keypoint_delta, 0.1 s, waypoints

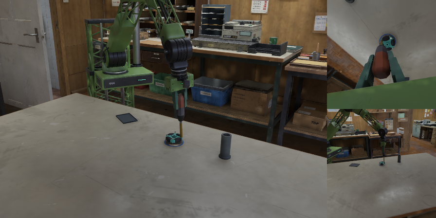R 70 434 1172, 6 100 4, -85 7 -53, 31. Base. Camera 599, 0 35 94, 100 0 0

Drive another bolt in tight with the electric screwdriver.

R470506481500496501554497535 B500500500
